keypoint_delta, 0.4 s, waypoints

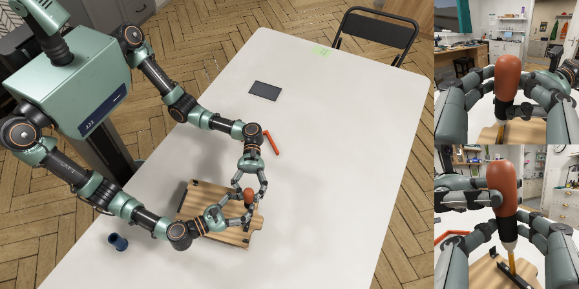R 50 876 357, 90 0 44, 44 -1 -90, 23, tips 0 -20 145, 12 20 146, -12 21 146. L 55 835 363, -13 -1 -99, -99 0 13, 26, tips 0 22 144, 12 -21 146, -12 -22 146. Base. Camera 1088, -4 83 56, 100 5 0

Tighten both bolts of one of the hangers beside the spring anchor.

R480500505506500487494500513t500531485i500475489m500472487 L481501505512498498484498502t500468484i500524491m500526490 B500500500
